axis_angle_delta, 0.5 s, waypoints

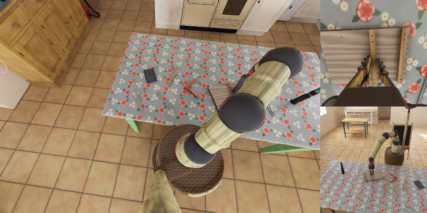R 332 -578 810, 0 0 -100, -9 -100 0, 16. Base. Camera 31 165 1684, 38 -12 -91, -31 -95 0

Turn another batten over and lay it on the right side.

position: 0.2 0.1 -0.7; rotation: -0.20 -0.98 -0.04 0.4; gripper: 0.0
base: 0.0 0.0 0.0
